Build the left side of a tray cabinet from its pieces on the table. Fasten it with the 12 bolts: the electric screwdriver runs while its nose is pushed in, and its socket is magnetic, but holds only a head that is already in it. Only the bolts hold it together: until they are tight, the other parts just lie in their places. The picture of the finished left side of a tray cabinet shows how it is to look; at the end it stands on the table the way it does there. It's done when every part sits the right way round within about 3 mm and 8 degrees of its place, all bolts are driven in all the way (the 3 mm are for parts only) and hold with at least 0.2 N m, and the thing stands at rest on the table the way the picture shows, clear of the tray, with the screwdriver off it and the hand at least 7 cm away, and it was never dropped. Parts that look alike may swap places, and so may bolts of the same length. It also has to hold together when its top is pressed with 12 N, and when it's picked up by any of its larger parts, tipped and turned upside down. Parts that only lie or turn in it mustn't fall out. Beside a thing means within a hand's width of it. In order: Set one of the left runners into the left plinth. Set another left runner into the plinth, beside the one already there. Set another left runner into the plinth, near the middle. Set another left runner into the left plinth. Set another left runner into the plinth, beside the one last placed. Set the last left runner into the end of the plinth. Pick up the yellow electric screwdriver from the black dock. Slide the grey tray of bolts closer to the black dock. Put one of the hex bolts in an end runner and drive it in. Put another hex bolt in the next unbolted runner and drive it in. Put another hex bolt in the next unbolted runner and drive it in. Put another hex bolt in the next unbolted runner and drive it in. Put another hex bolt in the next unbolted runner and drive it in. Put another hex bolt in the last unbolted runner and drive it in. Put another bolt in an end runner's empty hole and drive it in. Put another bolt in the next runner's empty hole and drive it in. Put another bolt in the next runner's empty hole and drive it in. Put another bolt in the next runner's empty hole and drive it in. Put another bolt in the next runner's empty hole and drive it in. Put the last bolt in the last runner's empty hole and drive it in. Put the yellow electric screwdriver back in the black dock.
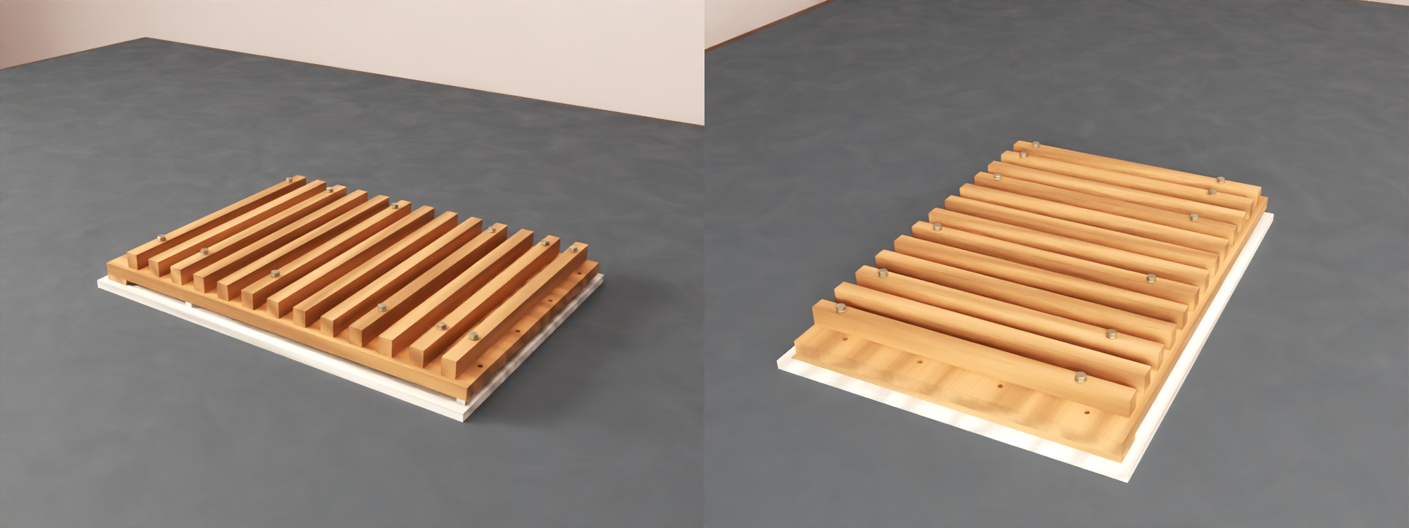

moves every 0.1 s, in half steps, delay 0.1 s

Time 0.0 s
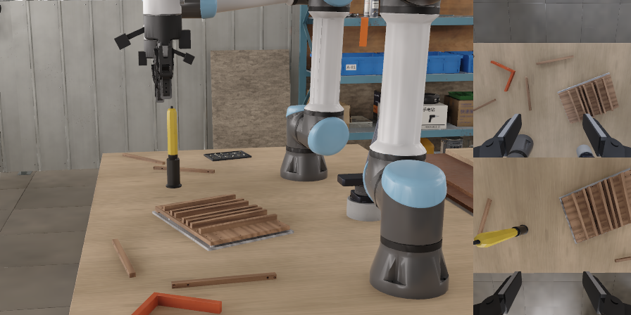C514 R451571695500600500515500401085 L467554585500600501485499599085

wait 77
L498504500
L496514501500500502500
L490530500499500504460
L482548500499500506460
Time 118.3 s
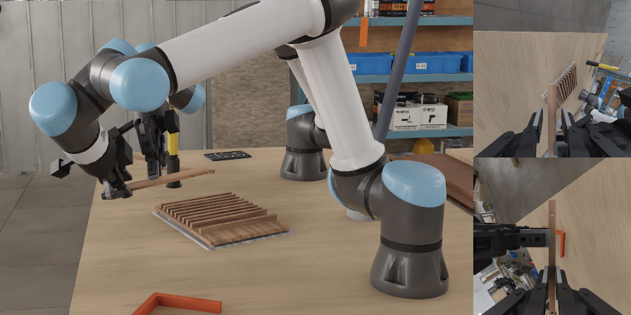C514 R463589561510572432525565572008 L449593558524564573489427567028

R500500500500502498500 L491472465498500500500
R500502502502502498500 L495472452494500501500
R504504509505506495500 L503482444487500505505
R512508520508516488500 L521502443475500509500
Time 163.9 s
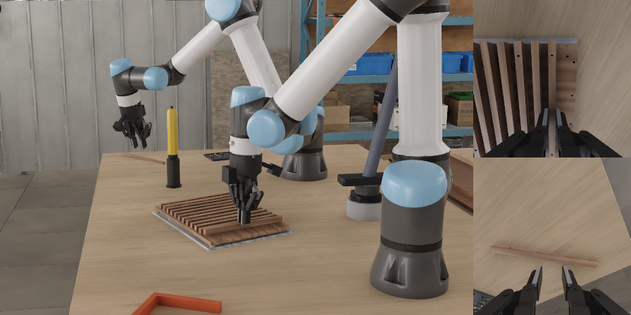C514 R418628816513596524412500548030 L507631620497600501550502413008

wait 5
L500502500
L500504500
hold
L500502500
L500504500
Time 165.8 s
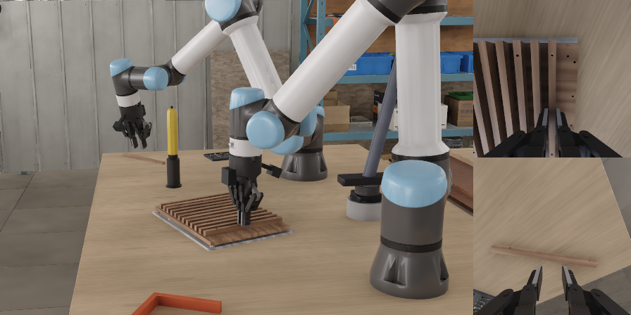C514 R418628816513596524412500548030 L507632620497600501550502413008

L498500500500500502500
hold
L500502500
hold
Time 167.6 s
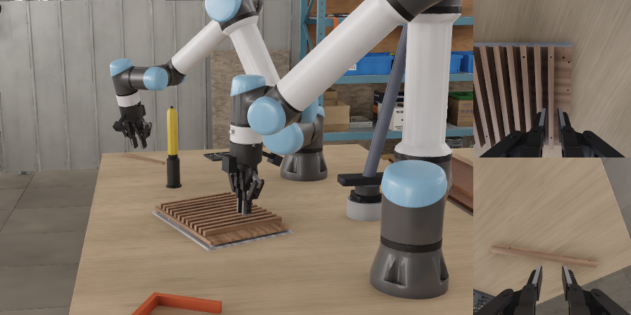C514 R418628816513596524412500548030 L507625619497600501550502413016

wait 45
R502500500498496500500
R504500499496488499503
R509500496493476497500
R515502493489464494497
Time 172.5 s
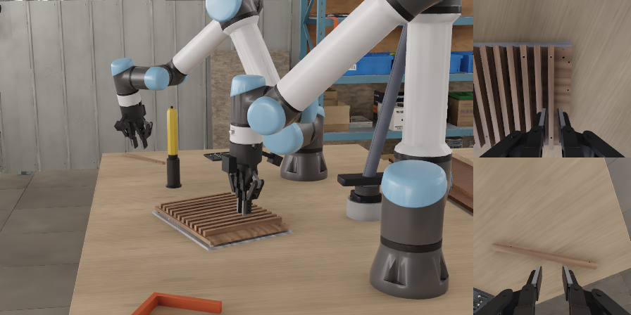C514 R418628816512596523410501543033 L507625619497600501550502413016

R518502490485452495500
R522502488483442495500
R524502487483436495500
R526502487483434497500
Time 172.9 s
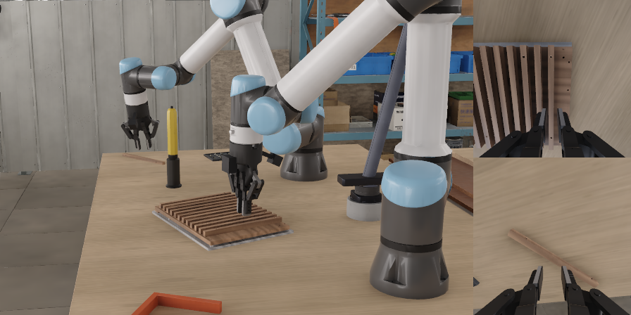C514 R423629814509598517400508505028 L507625619497600501550502413016

R526502487484434499500
R524504487484434499500
R522504486484436499500
R522506486486438501500
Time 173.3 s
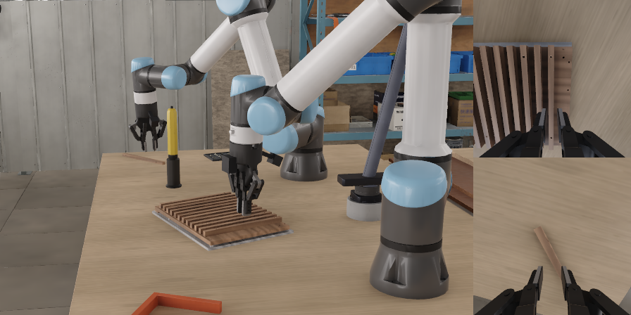C514 R428630811504600508411507455028 L507625619497600501550502413016

R518508486489446504500
R514512489493458503500
R509512494494474501500
R506510497496488501500
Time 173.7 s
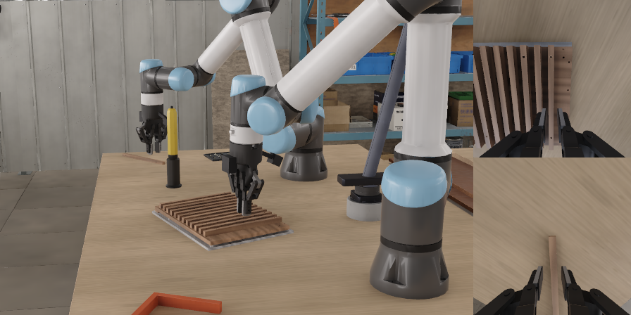C514 R432631808500600501433501426028 L507625619497600501550502413016

R502508500
hold
R500500500500500500500
hold
hold
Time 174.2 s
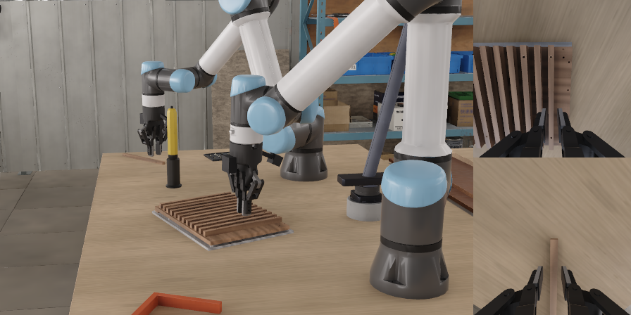C514 R432633808500600500436500423028 L507625619497600501550502413016

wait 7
R500502500
R500506500
R500512498
R497520496
R499524496
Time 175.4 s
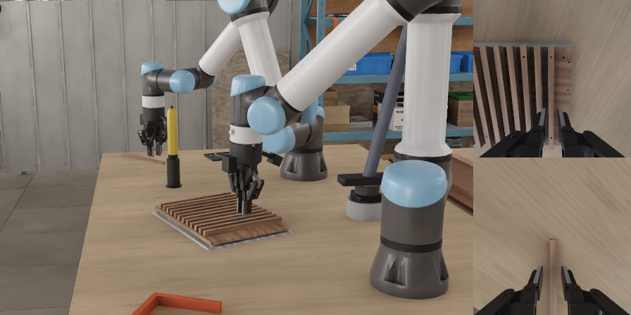C514 R432634808500600500436500423028 L507625619497600501550502413016

R502520498
R500512498
hold
hold
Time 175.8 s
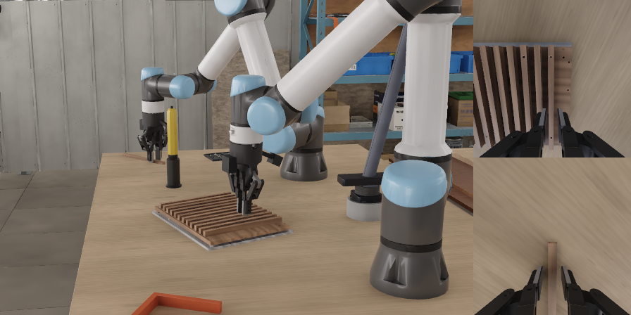C514 R432638807500600500436500423028 L507625619497600501550502413016

hold
hold
R500500500500502500472
hold
hold
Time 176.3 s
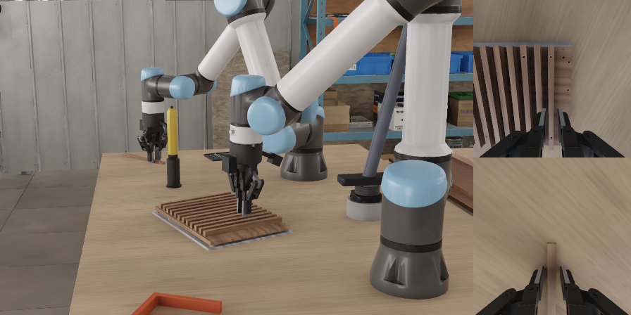C514 R432638807500600500435500424013 L507625619497600501550502413016

hold
hold
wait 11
R500496500 L496500501500498500500
R500488500 L491496504502492500500
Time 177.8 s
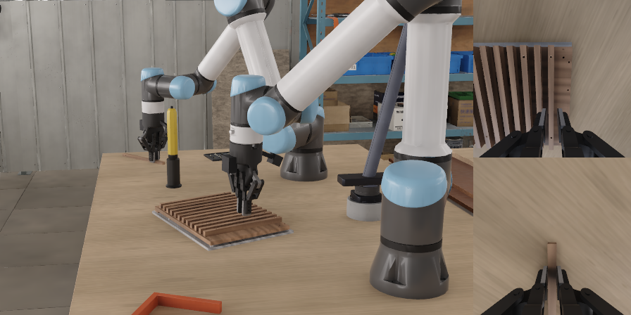C514 R432638807500600500435500424012 L507625619497600501550502414016

R500476500 L481490508506482499540
R497462496 L468484514509470496540
R491448487498498500500 L455478519513460493540
R485438476496496501500 L441470524519448492528
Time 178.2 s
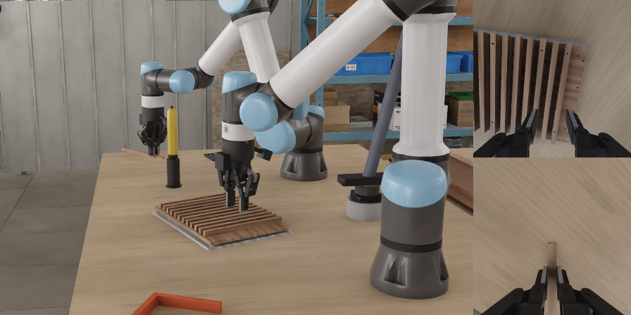C514 R431632806499600500435500424012 L502622622499600506564505424056

R477432464494496499500 L436466527520442490500
R467430445492496500500 L434464529520440486500
R461430434490494502500 L434464529519440484500
R456430429488492502500 L434464529519440482500
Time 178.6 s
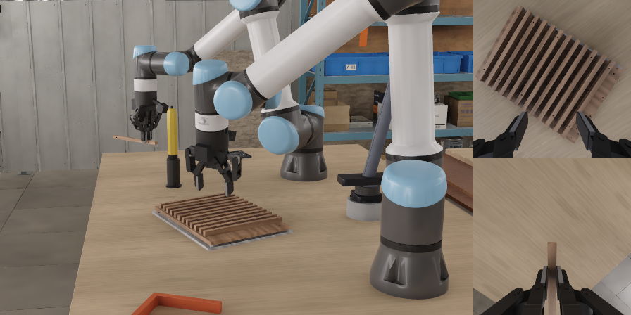C514 R426617797499600496438496422012 L487615628502598520591506460070

R455432427486492503500 L434464527519440480500
R459434425486492503500 L432464528518440478500
R468446421486492503500 L432464530518442476500
R478460410484490503500 L428464530517442474500
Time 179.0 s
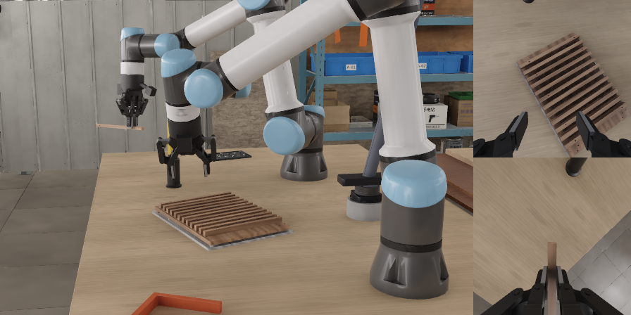C514 R417602780497599487443488419012 L473607634505594534600493504070

R489476404483490505500 L430464530515444473500
R500488398481490506500 L430464528517444470500
R510496394481488506500 L432466528516444468500
R513496391479488506500 L432468528515444464500
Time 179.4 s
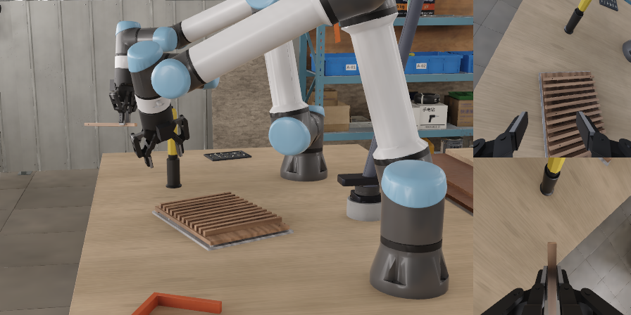C514 R415598759496597475450476417012 L458599640508588547585469543070

R515496391479488508500 L434466527515448464500
R515498389479488508500 L434464527515450462500
R515498389481488508500 L436466529513452461500
R519500386479488508500 L437470531513454461500
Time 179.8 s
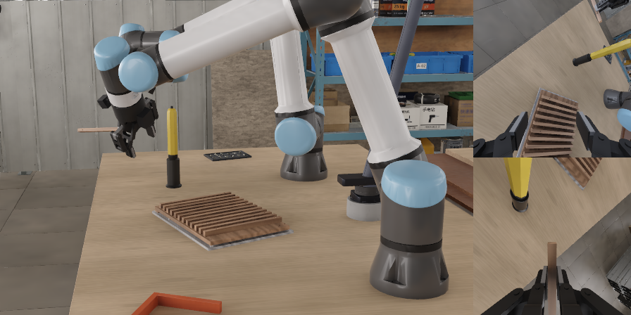C514 R419597735493592462459462417012 L443591647511580559550444566070

R519504390480490510500 L447478531512460467500
R516506393480490510500 L461492530509470474500
R516502395482490510500 L477504529507480482500
R524498395482490510500 L489514527504488489500
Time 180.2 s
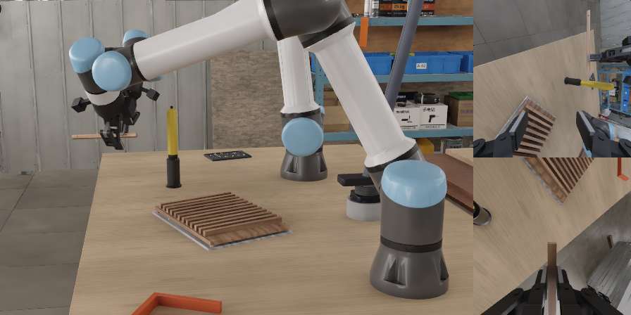C514 R422597711491586449469449420012 L433588653513573567516432571070

R536494401482490510500 L498516523
R549488409482490510500 L501516518
R564482418483492509500 L502508512
R575480424483492509500 L501504504
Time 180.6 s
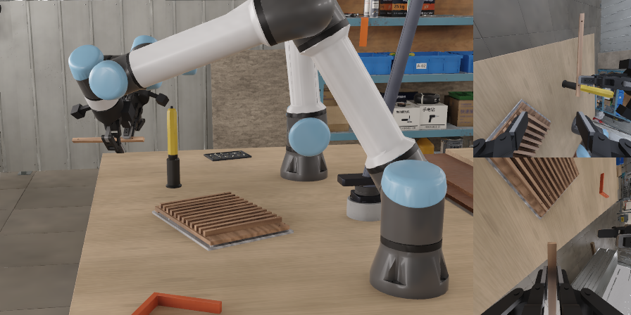C514 R431595690490578438479438425012 L432591658513572568512430571070

R576482432485494509500
R568484440487494507500
R550486454491494504500
R535492469493496503500
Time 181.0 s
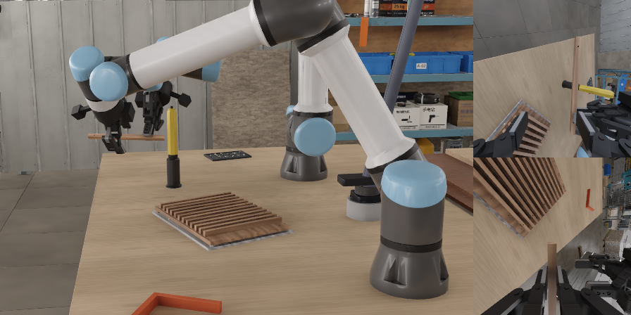C514 R446591676488571431486430430012 L432591658513572568512430571070

R521496482
hold
hold
hold
